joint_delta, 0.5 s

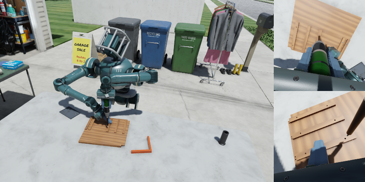R joints 81 25 -99 105 -91 36 -14, 399 94 36, 0 71 -71, 100 0 1, 0. L joints 118 28 -101 91 -66 92 -104, 463 104 223, 0 0 -100, 26 -97 0, 35. Torso joints 268. Base. Camera 1360 533 930, -83 -21 -51, -27 96 4

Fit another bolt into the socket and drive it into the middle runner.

R498496496495496501502500 L482503493512484482505465 B500500500
